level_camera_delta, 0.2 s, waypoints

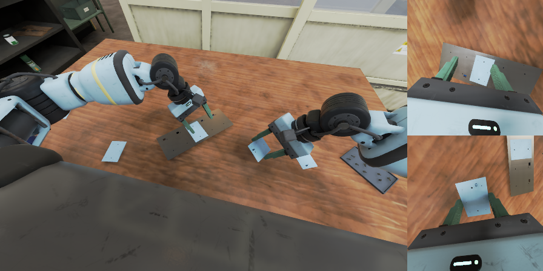R 192 399 202, -44 89 9, -53 -34 78, 59. L -10 397 300, 43 90 -11, -78 31 -55, 75. Base. Camera 1241, 0 85 53, 100 0 0

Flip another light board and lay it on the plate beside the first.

R491484508488528525497 L511482492494500474533
